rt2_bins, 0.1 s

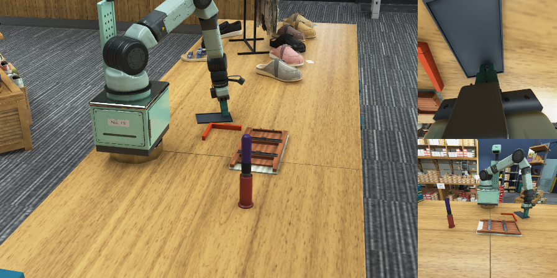R 252 393 21, 13 5 -99, -34 94 0, 6. Camera 688 -1697 901, -21 88 -43, 97 23 -1

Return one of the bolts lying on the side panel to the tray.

0 128 128 127 128 128 128 240
